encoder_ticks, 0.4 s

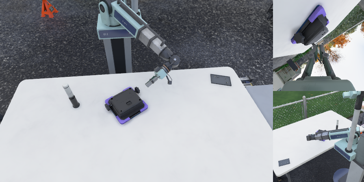R joints -42 72 75 75 -62 -93 -28, 583 205 131, 43 -79 -43, 80 12 59, 6. Torso joints 685. Base. Camera 1258 71 949, -61 5 -79, 9 100 0
1574,2869,75,75,1346,985,1734,6,685,0,0,2048

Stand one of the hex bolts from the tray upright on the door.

1659,2801,78,77,1215,957,1420,4,685,0,0,2048
